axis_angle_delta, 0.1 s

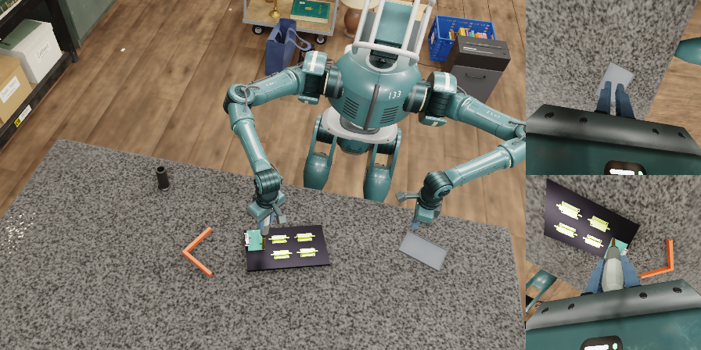R 552 -259 197, 0 0 -100, 83 -56 0, 27. L 420 208 171, 0 0 -100, -100 10 0, 10. Base. Camera 1270 -137 1359, -61 -12 -79, -23 97 3

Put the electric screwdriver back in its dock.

right position: -0.3 -0.2 2.6; rotation: -0.39 0.92 0.09 0.1; gripper: 0.0
left position: 0.0 0.0 0.0; gripper: 1.0
base: 0.0 0.0 0.0
